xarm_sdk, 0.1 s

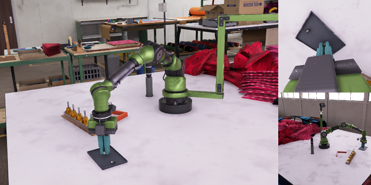R 563 -111 25, 0 0 -100, 24 -97 0, 8. Camera 1451 399 540, -89 -36 -29, -37 93 -4
arm.set_servo_cartesian([562.6, -111.4, 25.4, 179.9, 0.2, 13.8])
arm.set_gripper_position(75)

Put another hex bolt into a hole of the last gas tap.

arm.set_servo_cartesian([541.2, -111.2, 41.4, 179.9, 0.2, 17.3])
arm.set_gripper_position(0)
